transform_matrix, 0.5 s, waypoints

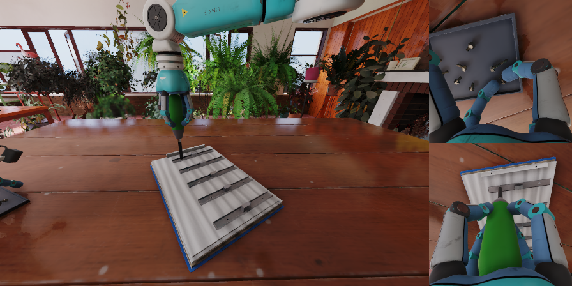R 556 -98 141, 2 0 -100, -71 -71 -1, 27, tips 0 -21 122, 20 0 122, 0 20 122, -21 0 122. L 510 310 2, 0 0 -100, -18 -98 0, 10, tips 0 12 111, 96 0 108, 0 -12 111, -94 0 111. Base. Head -24 25. Camera 161 -37 254, 83 -36 -42, -40 -92 0
right matrix: 0.707 -0.707 0.017 0.556 -0.707 -0.707 -0.005 -0.098 0.015 -0.009 -1.000 0.141; gripper: 0.027; thumb: 0.000 -0.021 0.122; index: 0.020 0.000 0.122; middle: 0.000 0.020 0.122; ring: -0.021 0.000 0.122
left matrix: 0.983 -0.182 -0.002 0.510 -0.182 -0.983 0.001 0.310 -0.002 -0.001 -1.000 0.002; gripper: 0.010; thumb: 0.000 0.012 0.111; index: 0.096 0.000 0.108; middle: 0.000 -0.012 0.111; ring: -0.094 0.000 0.111
base: 0.000 0.000 0.000
head: -0.415 0.437

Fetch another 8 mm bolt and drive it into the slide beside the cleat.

right matrix: 0.706 -0.708 0.015 0.555 -0.708 -0.707 -0.006 -0.098 0.015 -0.006 -1.000 0.136; gripper: 0.013; thumb: 0.000 0.010 0.101; index: -0.019 0.007 0.092; middle: 0.002 -0.022 0.085; ring: 0.016 0.007 0.095
left matrix: 0.983 -0.182 -0.003 0.510 -0.182 -0.983 0.003 0.311 -0.004 -0.003 -1.000 -0.001; gripper: 0.012; thumb: 0.000 0.013 0.113; ring: -0.097 0.000 0.108
head: -0.417 0.437
